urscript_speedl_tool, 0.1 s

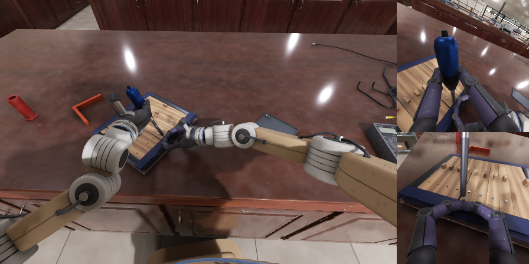R -127 518 401, -87 41 27, 30 0 95, 0, tips 0 -6 130, 0 3 129. L -155 361 418, 12 26 96, 92 -40 -1, 16, tips 0 -9 150, 0 -42 157. Base. Head -8 50. Camera 548, 0 77 64, 100 0 0

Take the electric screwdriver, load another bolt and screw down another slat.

speedl(in_tool([0.000, 0.000, 0.000, 0.00, 0.00, 0.00]), a=5) # right
rq_move(255) # right
set_thumb([0.000, 0.000, 0.000]) # right
set_index([0.000, 0.000, 0.000]) # right
speedl(in_tool([0.009, -0.003, -0.001, 0.00, 0.00, 0.00]), a=5) # left
rq_move(252) # left
set_thumb([0.000, 0.000, -0.020]) # left
set_index([0.000, 0.000, 0.000]) # left
set_base([0.000, 0.000, 0.00])
set_head([0.00, 0.00])
